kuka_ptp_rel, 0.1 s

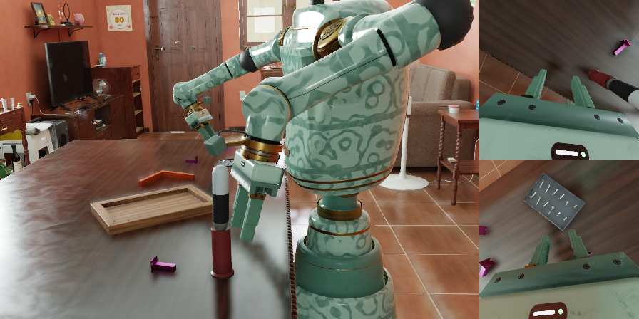R joints 66 72 -83 66 142 -118 59, 333 -533 80, -48 27 -84, 47 88 1, 38. L joints 55 107 -73 120 96 -59 45, 334 520 162, 25 4 -97, 18 -98 0, 50. Torso joints 321. Base. Camera 411 1288 483, -10 -96 -26, -99 11 -3

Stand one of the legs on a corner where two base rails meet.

R: PTP_REL {A1 0.08, A2 -0.02, A3 -0.02, A4 0.14, A5 0.00, A6 -0.06, A7 0.23}
L: PTP_REL {A1 -0.01, A2 -0.12, A3 -0.05, A4 -0.27, A5 0.12, A6 0.05, A7 -0.24}
SET_base({forward 2.4, left -11.2, turn_left 2.43})
